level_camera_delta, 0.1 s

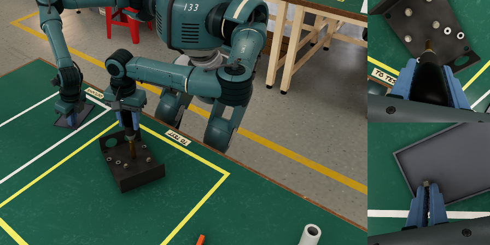R -418 850 995, -19 98 9, 44 0 90, 5. L -173 703 810, 0 100 1, -95 0 32, 36. Base. Camera 867, -1 65 76, 100 1 0

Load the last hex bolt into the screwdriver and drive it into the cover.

R500500500500500500495 L500506499500500500464 B500500500
